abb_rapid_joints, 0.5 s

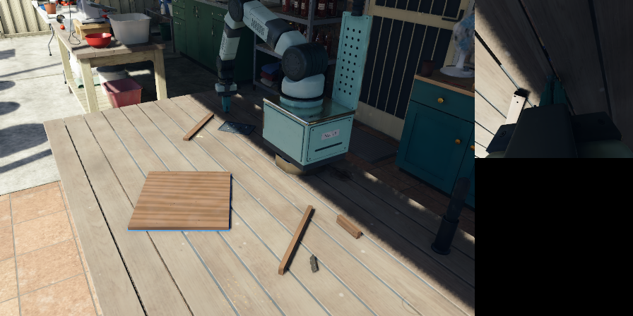R joints 83 63 -7 89 14 30 6, 20 -559 27, 0 0 -100, -97 24 0, 7. Camera 830 963 729, -43 -75 -49, -87 50 0
MoveAbsJ [82.9,62.7,-7.4,88.8,13.5,29.6,5.8], vmax, fine, tool0;
g_MoveTo 6.6;

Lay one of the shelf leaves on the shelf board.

MoveAbsJ [75.1,53.1,-7.0,101.8,13.1,25.9,7.4], vmax, fine, tool0;
g_MoveTo 0.0;
